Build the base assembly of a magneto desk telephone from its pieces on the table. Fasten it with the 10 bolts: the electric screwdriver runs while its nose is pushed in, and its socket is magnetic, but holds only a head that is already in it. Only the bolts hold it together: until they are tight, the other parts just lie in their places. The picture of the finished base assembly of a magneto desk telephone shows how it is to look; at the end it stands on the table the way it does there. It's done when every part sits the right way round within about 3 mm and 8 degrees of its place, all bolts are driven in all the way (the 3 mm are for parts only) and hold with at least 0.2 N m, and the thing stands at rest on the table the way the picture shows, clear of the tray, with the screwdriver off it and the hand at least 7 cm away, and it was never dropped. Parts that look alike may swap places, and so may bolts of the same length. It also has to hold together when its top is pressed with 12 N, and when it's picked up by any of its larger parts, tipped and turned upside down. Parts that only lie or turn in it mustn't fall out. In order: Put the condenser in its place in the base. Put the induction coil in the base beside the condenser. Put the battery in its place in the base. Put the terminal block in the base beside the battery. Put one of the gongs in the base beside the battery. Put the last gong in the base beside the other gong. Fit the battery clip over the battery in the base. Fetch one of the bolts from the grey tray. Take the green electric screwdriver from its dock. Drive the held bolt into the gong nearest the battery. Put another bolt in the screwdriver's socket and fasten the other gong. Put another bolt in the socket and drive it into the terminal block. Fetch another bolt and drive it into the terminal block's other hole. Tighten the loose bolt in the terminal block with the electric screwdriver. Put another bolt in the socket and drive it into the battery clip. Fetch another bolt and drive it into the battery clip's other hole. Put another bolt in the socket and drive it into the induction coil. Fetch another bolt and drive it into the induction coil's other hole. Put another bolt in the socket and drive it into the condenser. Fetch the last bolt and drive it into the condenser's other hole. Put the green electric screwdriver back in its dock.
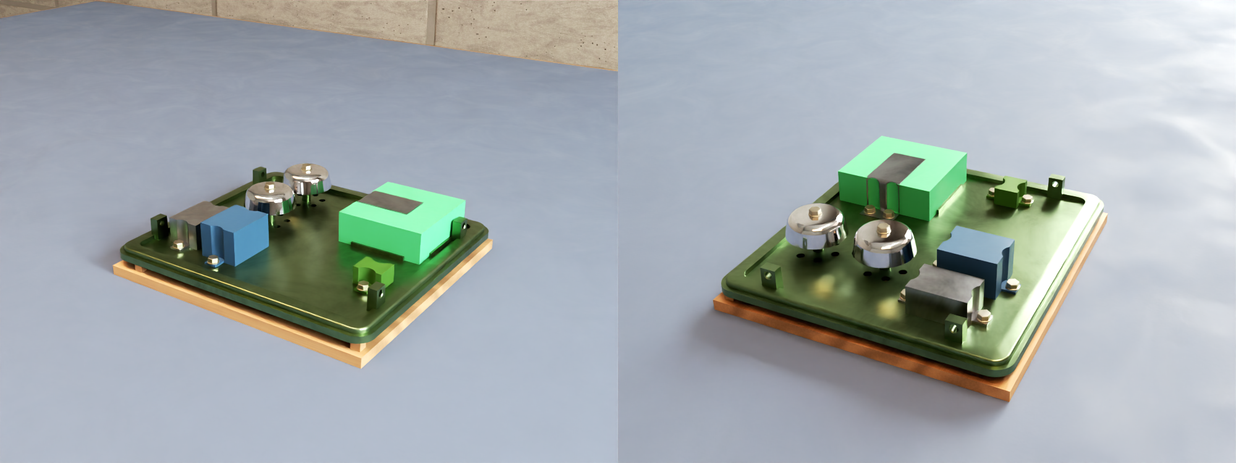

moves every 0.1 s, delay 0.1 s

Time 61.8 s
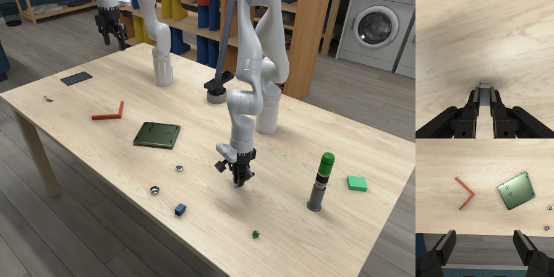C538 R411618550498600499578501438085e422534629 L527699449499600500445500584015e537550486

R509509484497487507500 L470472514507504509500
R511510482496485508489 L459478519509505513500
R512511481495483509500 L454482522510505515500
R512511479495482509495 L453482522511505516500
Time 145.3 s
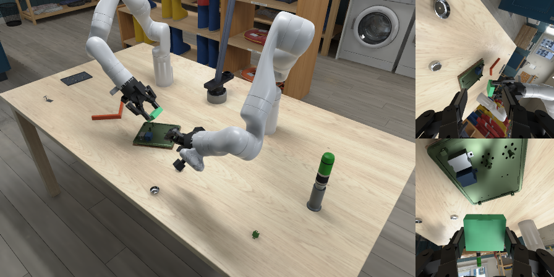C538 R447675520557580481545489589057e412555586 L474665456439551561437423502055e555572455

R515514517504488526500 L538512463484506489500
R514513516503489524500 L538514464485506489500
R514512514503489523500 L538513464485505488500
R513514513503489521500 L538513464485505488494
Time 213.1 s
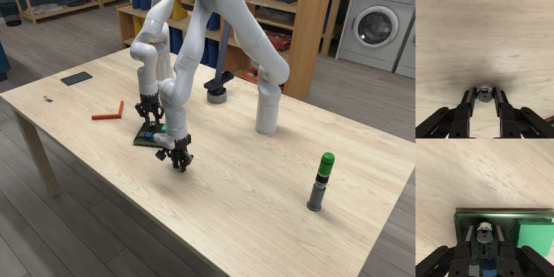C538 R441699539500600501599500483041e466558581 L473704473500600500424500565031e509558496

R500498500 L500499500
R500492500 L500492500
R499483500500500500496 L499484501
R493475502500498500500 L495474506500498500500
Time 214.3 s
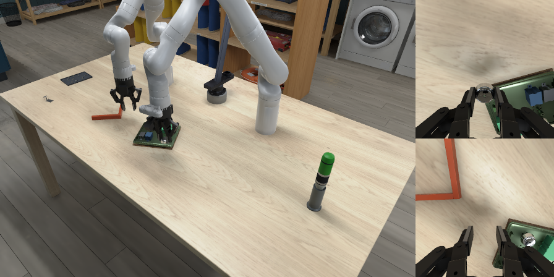C538 R411687552500600501600500509037e447548590 L457689499501600500410501544031e506551518

R453499520500488500500 L473494545500488499500
R454500521501488500500 L473494544500488499500
R453500522500488501500 L473496543500489499500
R452500522500488501500 L477505536500491499500
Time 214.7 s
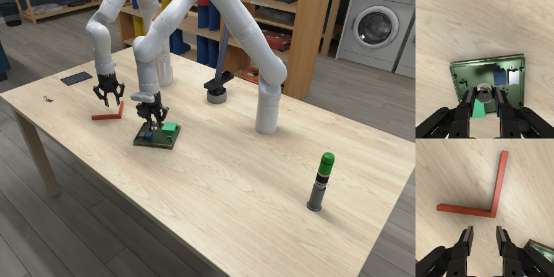C538 R391686560500600501596500527037e433547591 L445686518502600500404502527031e501553531

R451499521500488500500 L481514529500493500500
R451500521501488500500 L489522517500495500500
R451501522501488500500 L494523508
R451500521500488500500 L499519501
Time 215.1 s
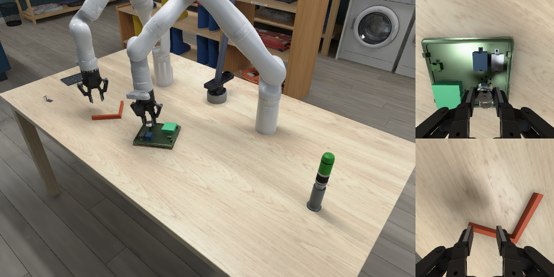C538 R371686570499600502590500544037e419548594 L438692529504600500402504518031e494559539

R451500521500488500500 L500512500
R452500521500488501500 L500506499
R452499521500487501500
R451499522500487500500
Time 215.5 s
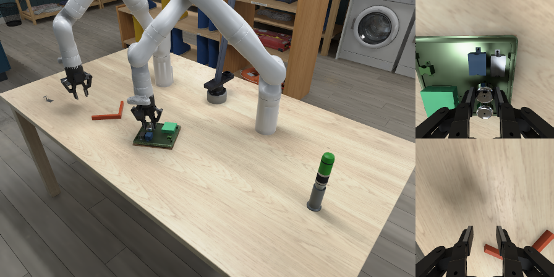C538 R350686578499600501580500560037e404551597 L438697529503600500402503518031e491561539

R451500522500488500500
R451500522500488500500
R451500522499488500500
R451499522499488501500
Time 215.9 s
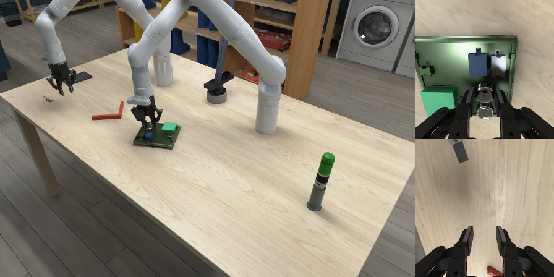C538 R329686588499600501567500574037e390556601 L438697528503600500402503518031e491561539

R451500522500488501500 L500500500500499500500
R452501520500487500500
R453503521500488500500
R458508518500490500500
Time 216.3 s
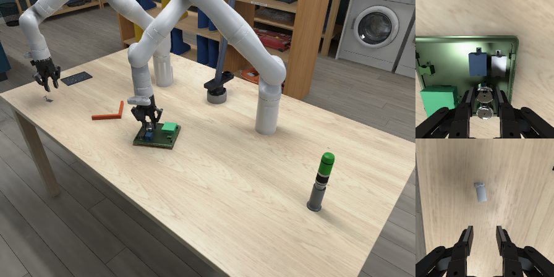C538 R309686597499600501553500585037e376563607 L438697528503600500401503517031e491561539

R465513514500491500500
R477519510500494500500
R488522506500497501500
R496519502
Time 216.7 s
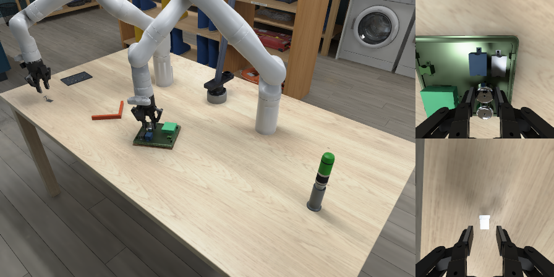C538 R296692602499600501543500590037e364572612 L438697528503600500401503517031e491561539

R499514501
hold
R500502499
hold
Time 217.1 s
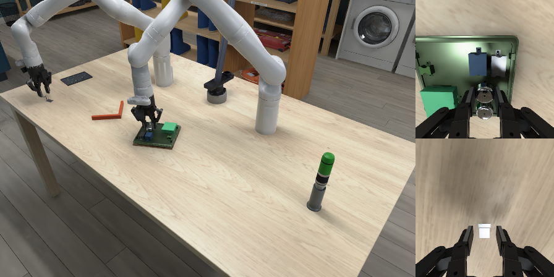C538 R295697603498600501542500591037e362575612 L438697528503600500401503517031e491561539

hold
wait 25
R500504500
R500508500
R500509501 L499501500
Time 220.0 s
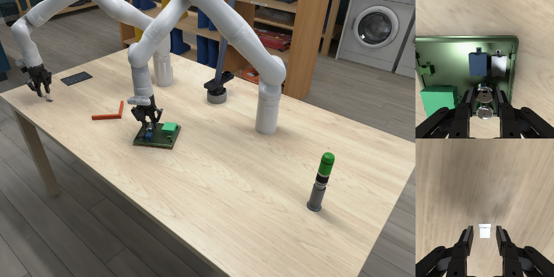C538 R295698603498600501542500591037e362575611 L438697528503600500401503517031e491561539

R500507500
R499504500 L500502500
R501503500500500500463 L500502500
L501502500
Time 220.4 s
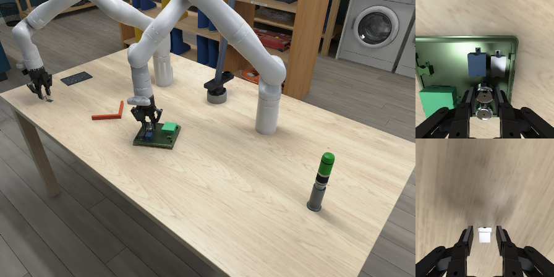C538 R295701603498600501543500591037e361577611 L438697528503600500401503517031e490562539

L500502500
hold
hold
hold
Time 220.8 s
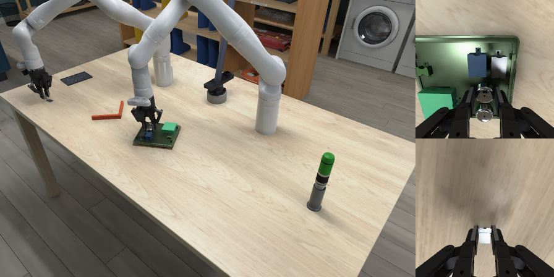C538 R295701603498600501543500591020e361577611 L438698528503600500401503517031e490562539

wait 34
L500500500500500500514
L500500500500500500510
hold
hold
hold
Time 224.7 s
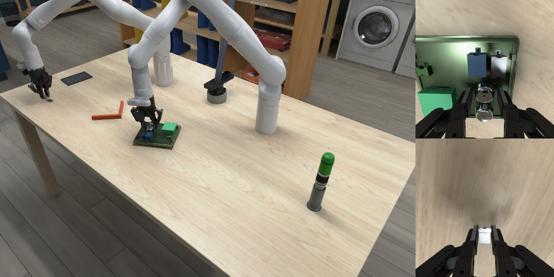C538 R295701603498600501543500591020e361577611 L438698528503600500401503517041e490562539

R500494500 L500495500
R500486499499500500500 L501488500
R504474495497499499500 L498477499501501502500
R512468489494497497500 L497470497503501504500
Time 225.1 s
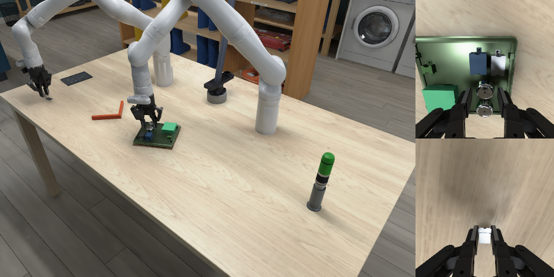C538 R295697602498600500542501591020e362575612 L438695529503600500402502517041e491561539

R524470479489495496500 L492469493507501509500
R534478471485493494500 L489475491511502514500
R541485465482491492500 L487481489512502517500
R541484463480491492500 L487483489512502517495
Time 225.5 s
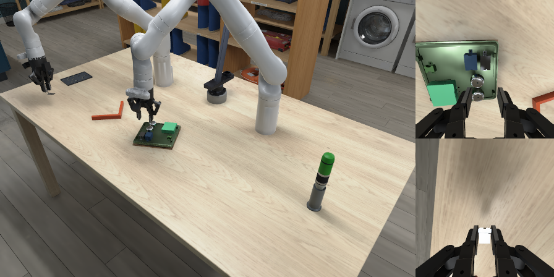C538 R307686593505598483535514593020e367566618 L434683526488599511403486519041e501553531

R542484463480491492500 L488486490511502516500
R543485463480491492500 L489488490511501515500
R544485463480491492500 L489489492510501514500
R542484464479491492500 L489489491510502514500
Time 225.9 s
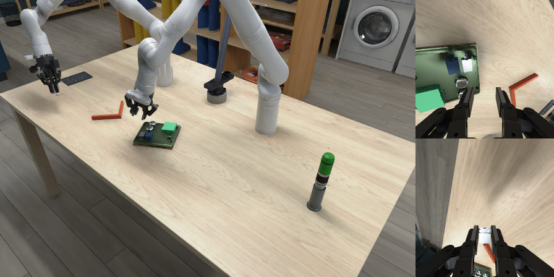C538 R325680577520589459525536590020e368562628 L429677522467591526409462517036e510550513

R542485464479491492500 L490489492510502513500
R543486465480491492500 L490490490510501513500
R543486465480491492500 L489488492511502514500
R542485465480491492500 L489489490511502515500
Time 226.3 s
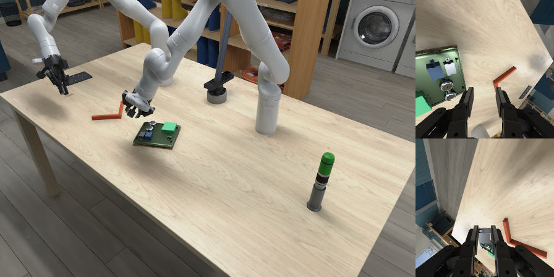C538 R342673562535572440519558579020e366562636 L425673518452579538418444513036e518553495

R542486465480491491500e479521513 L487487489512502516500e523530441
R541484465480491492500 L487486489513502517500
R542485465480491492500 L486484487514502519500
R543485465480491492500 L485482486515502522500
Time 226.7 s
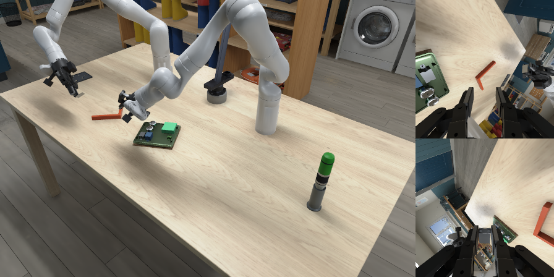C538 R360667547551548428516576563020e359569640 L420667514438559551433426505036e526564473

R543485466480491491500 L483480485516502523500
R543484465480491491500 L482480484517502524500
R540484467481492492500 L481480486517503523500
R537486469482492493500 L481483490515502520500
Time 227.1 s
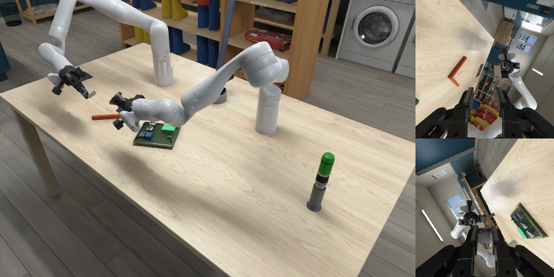C538 R378660532565521426519589542020e350582638 L413658508426524563460409489036e535591448

R531488474485493494500 L481487499511502515500
R526490479488495495500 L481495506507501509500
R518493485491497496500 L484498510
R513496490494498497500 L489500509
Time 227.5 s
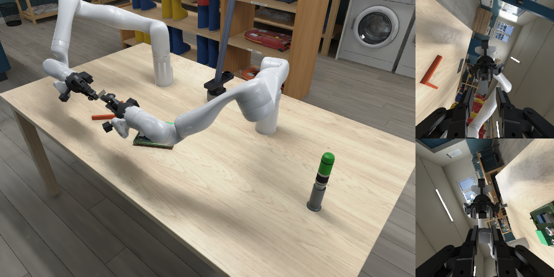C538 R390655522572501430523594525020e344596631 L405654508426502567476406477036e533613441

R507498494497499499500 L494500504
hold
R500499500
hold
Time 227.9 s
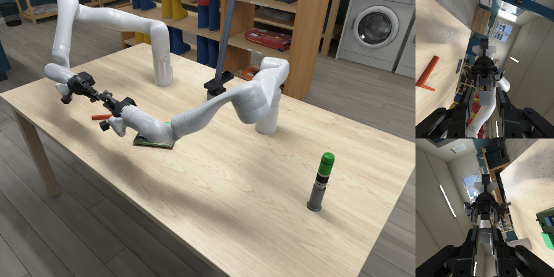C538 R393655520573497432524595521020e343600628 L403654509425502567477406477036e530615441

R500500500
hold
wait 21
L498500502
L494500504
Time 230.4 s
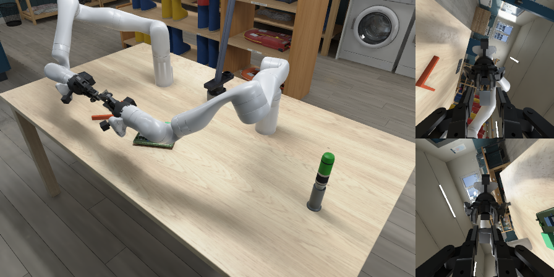C538 R393654520573497432524595522020e343600628 L403654509425502566477406477036e530615441

L491500507
L492500507
L494500505
L495500504
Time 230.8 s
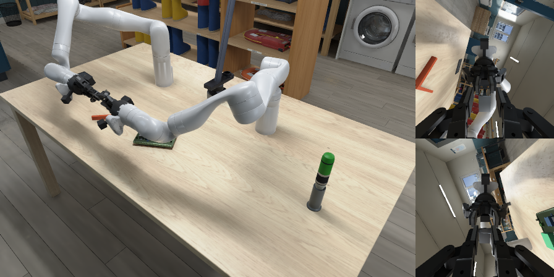C538 R393654520573497432524595522020e343600628 L400654512425502567477406477036e527616442

L496500503
L498500502
L499500501500499501464
hold
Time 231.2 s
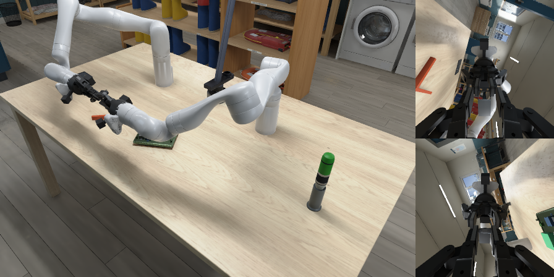C538 R393654520573497432524595522020e343600628 L398654513425502566477406477036e526616443

L500501499500500500500
hold
hold
L500500500
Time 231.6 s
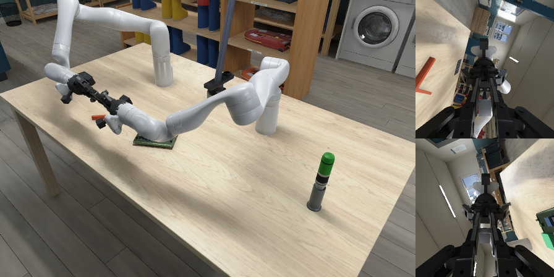C538 R393654520573497431524595522020e343600628 L398654513425501566477405477020e526617442

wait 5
R500500500500499500500 Le498496502
hold
hold
hold
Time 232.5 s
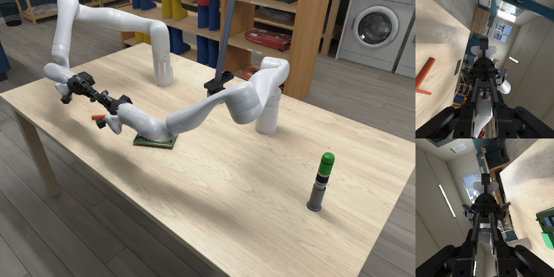C538 R393654520573497432524595522020e343600628 L398654513425501566478405476020e526616443

hold
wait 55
R500500501500500500515
R500500501500500500514
hold
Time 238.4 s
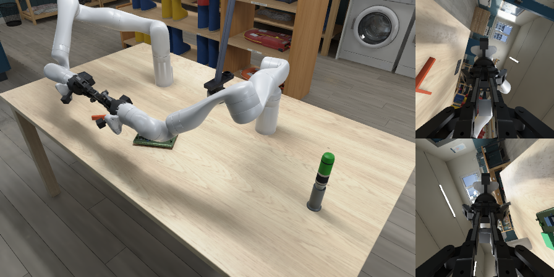C538 R393654520573497432524595522020e343600628 L398654513425501566477405477020e525616443

hold
hold
hold
R497500502 L503500499
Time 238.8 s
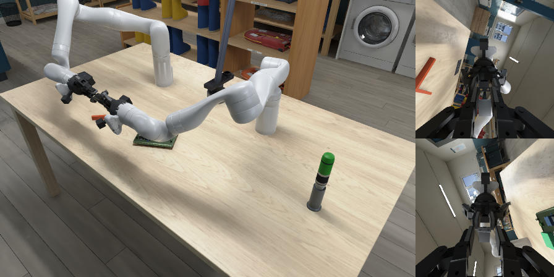C538 R393654520573497432524595522034e343600628 L398654513425502566477405477020e525616443

R491500508 L509501495498501499500
R482501517 L515504496493504499500
R474502526500500501500 L519508503486509498500
R470506534502498504500 L523513512480514496500
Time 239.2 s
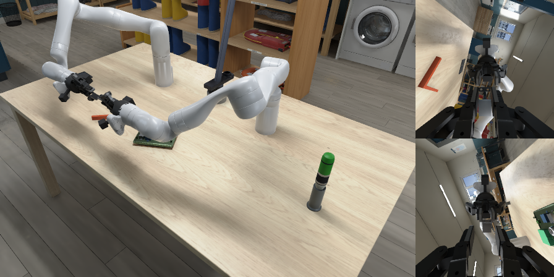C538 R388655525573497432524595522034e342600631 L403655512428507569476404484020e527612443

R470510541505496508500 L525516513476517495500
R473513546507495512495 L527517513474518495500
R475515548509494515500 L527518515473518495500
R475515549509493516500 L527518515473518495500
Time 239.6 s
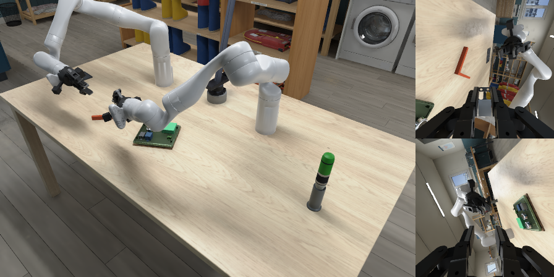C538 R376659543576512436510595529034e344595639 L413662517445535576471407522020e523592452

R476515549509492516500 L527518515473518494500
R476516550510493516496 L527517514473517494500
R476516548510493516500 L527516514473518495500
R475517549510493516500 L527517513473518495500
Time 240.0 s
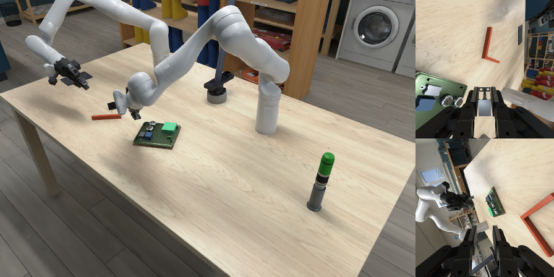C538 R366665563575537446486590542025e349584644 L425669523467566568476425561020e517574469

R476516550509493516500 L528518513472518495500
R476515550509493516496 L527517513472517495500
R475516550510493516500 L527516513472517495500
R475516550510493516500 L527516512473517495500
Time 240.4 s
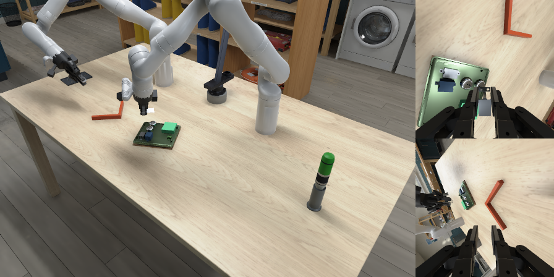C538 R355672584569560459463578550021e353577648 L436677528486589544491455589020e511560489

R474516549510493516500 L526516512473517495500
R474516549510493516495 L523519510475515496500
R475515549510493516500 L519525509479513497500
R474515550510493516500 L514528506485509498500
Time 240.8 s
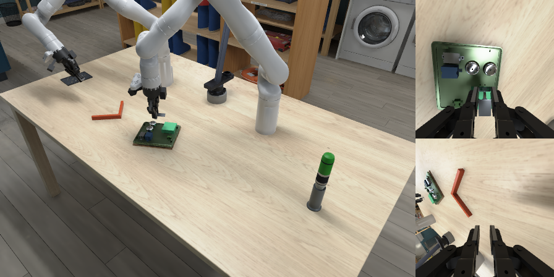C538 R344678605556578474442560555016e358571649 L446684533498599512511488599020e506553512

R474515550510493516500 L508528504492505498500
R473515550510493517496 L503523502496502499500
R474514549510493517500 L501517501499501500500
R474513549510493516496 L500509501
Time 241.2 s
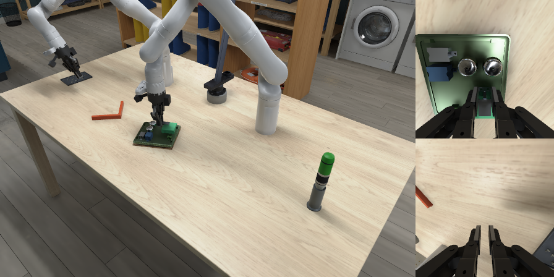C538 R335684623541590488428540556013e363565651 L449694534501600501517499599020e499555522

R474513550510493516500e511489506 L500504500
R475514548509494516500
R477515544508494515500
R482517535507495512500
